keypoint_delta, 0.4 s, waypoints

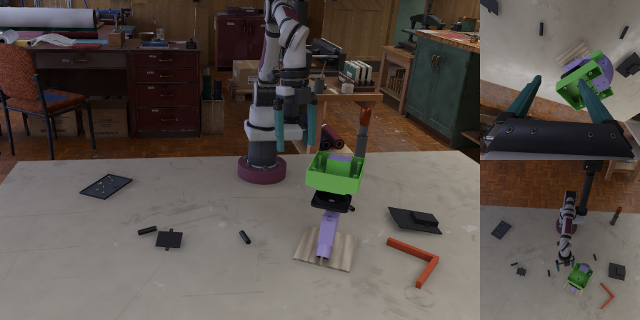R 145 382 977, 9 99 -12, 89 -3 46, 76. Camera 674, 1 40 92, 100 -3 0

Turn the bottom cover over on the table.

R603505510564493460522487513
